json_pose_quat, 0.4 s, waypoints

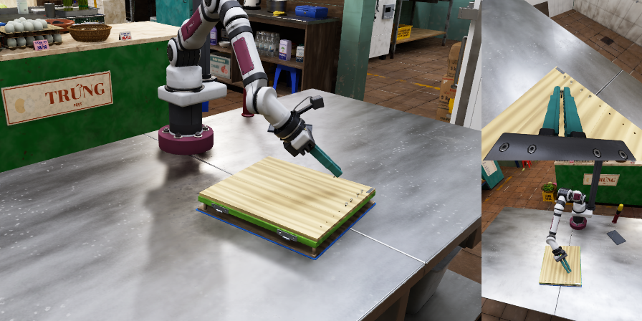R 550 3 100, 49 55 -68, 72 -69 -4, 6. Camera 1113 -875 559, -65 65 -40, 70 71 2
{"arm": {"position": [0.550, 0.003, 0.100], "rotation": [0.176, -0.845, -0.354, -0.361], "gripper": 0.006}}

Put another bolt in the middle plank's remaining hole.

{"arm": {"position": [0.595, -0.048, 0.089], "rotation": [0.190, -0.806, -0.271, -0.491], "gripper": 0.000}}
